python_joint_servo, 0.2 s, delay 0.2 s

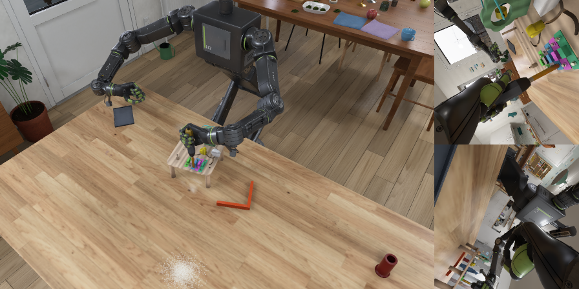R joints 69 42 -88 56 -16 101 -17, 474 -164 902, 16 98 -12, -99 16 -1, 0, tips 17 39 106, 19 51 108, 6 43 70, -10 41 62, -22 40 56. L joints 59 38 -30 58 113 -74 -150, 660 241 993, 83 -46 -32, 51 86 8, 0, tips 65 -96 79, 21 -30 71, 5 -28 60, -11 -27 54, -27 -32 61. Torso joints 371. Base. Camera 1253 895 1890, -55 -43 -71, -60 80 -2
right.servo_j([1.198, 0.736, -1.531, 0.971, -0.287, 1.764, -0.297])
right.gripper.move(0.000)
right.move_thumb(0.017, 0.039, 0.106)
right.move_index(0.019, 0.051, 0.108)
right.move_middle(0.006, 0.043, 0.070)
right.move_ring(-0.010, 0.041, 0.062)
right.move_little(-0.022, 0.040, 0.056)
left.servo_j([1.028, 0.660, -0.528, 1.006, 1.979, -1.299, -2.613])
left.gripper.move(0.000)
left.move_thumb(0.065, -0.096, 0.079)
left.move_index(0.021, -0.030, 0.071)
left.move_middle(0.005, -0.028, 0.060)
left.move_ring(-0.011, -0.027, 0.054)
left.move_little(-0.027, -0.032, 0.061)
torso.move(0.371)
base.move(0.000, 0.000, 0.000)

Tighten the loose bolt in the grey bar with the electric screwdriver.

right.servo_j([1.198, 0.735, -1.531, 0.969, -0.287, 1.765, -0.296])
right.move_thumb(0.017, 0.040, 0.105)
right.move_index(0.019, 0.051, 0.107)
left.servo_j([1.016, 0.657, -0.523, 1.003, 1.983, -1.295, -2.626])
left.move_thumb(0.064, -0.096, 0.080)
left.move_index(0.021, -0.030, 0.068)
left.move_middle(0.005, -0.030, 0.060)
left.move_ring(-0.012, -0.029, 0.051)
left.move_little(-0.027, -0.033, 0.059)
